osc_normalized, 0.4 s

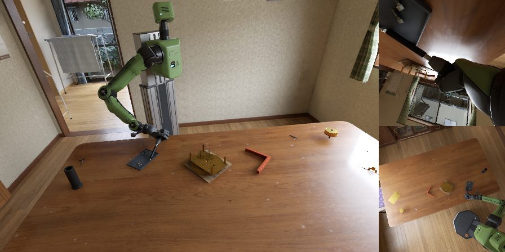R 402 -321 844, 86 27 44, 29 43 -85, 0, tips 35 65 102, 20 37 68, 5 36 68, -9 34 62. Base. Camera 1184 -869 1440, -64 58 -51, 70 71 -6

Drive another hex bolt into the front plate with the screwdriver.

[0.027, -0.038, 0.004, 0.016, -0.014, -0.006, 1.00, 0.000, 0.000, 0.000, 0.000, 0.000, 0.000, 0.000, 0.000, 0.000, 0.000, 0.000, 0.000, 0.000, 0.000, 0.000]
